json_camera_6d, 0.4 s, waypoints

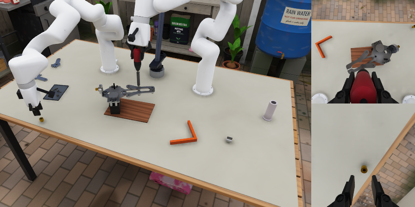R -600 27 1214, 0 77 64, 14 63 -76, 37. L -90 -240 1174, -14 94 32, -94 -23 26, 36. Camera 881, 0 -77 -64
{"right": {"position": [-0.600, 0.027, 1.214], "rotation": [0.989, -0.094, 0.110, 0.145, 0.629, -0.764], "gripper": 0.037}, "left": {"position": [-0.090, -0.240, 1.174], "rotation": [-0.317, 0.259, -0.912, -0.938, -0.231, 0.260], "gripper": 0.036}}

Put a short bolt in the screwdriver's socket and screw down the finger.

{"right": {"position": [-0.600, 0.027, 1.213], "rotation": [0.989, -0.094, 0.110, 0.145, 0.629, -0.764], "gripper": 0.037}, "left": {"position": [-0.090, -0.238, 1.178], "rotation": [-0.317, 0.260, -0.912, -0.938, -0.232, 0.259], "gripper": 0.000}}
